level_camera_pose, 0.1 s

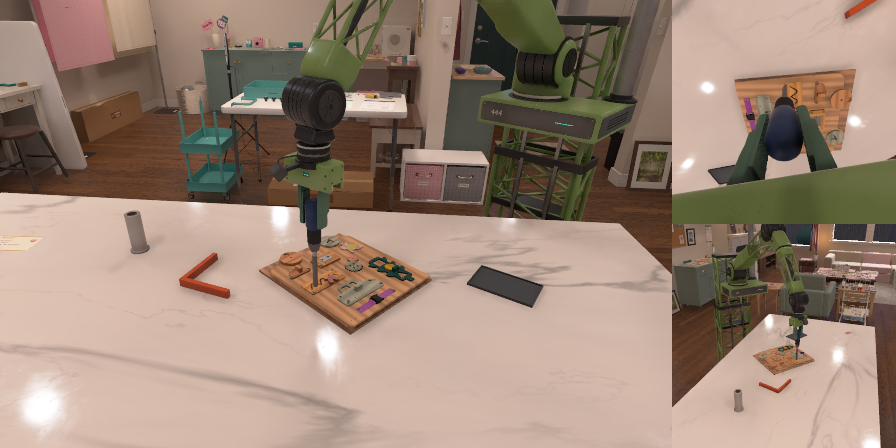R -44 403 786, -2 100 -3, -80 0 60, 34. Base. Camera 593, 0 45 89, 100 0 0
R489601446498600497420500560034 B500500500

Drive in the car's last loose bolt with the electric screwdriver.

R494598444498600497420500559024
